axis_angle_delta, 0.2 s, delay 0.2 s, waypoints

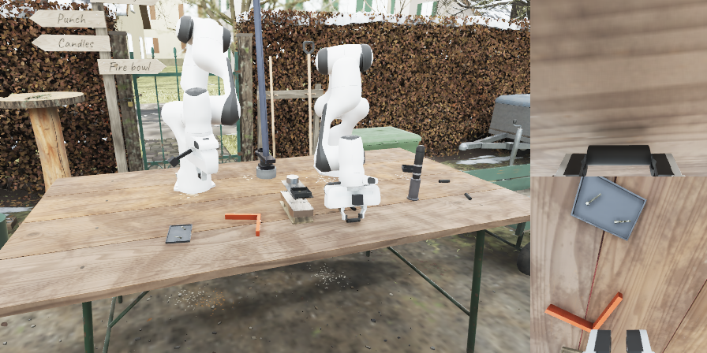R 429 -361 188, 0 0 -100, -97 -26 0, 12. L 574 148 32, 29 -4 -96, 10 99 -1, 49. Camera 1521 -467 575, -90 27 -34, 29 96 0

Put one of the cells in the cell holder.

right position: 0.0 0.0 0.0
left position: -1.2 -2.2 5.6; rotation: -0.22 0.21 0.95 15.7; gripper: 4.7
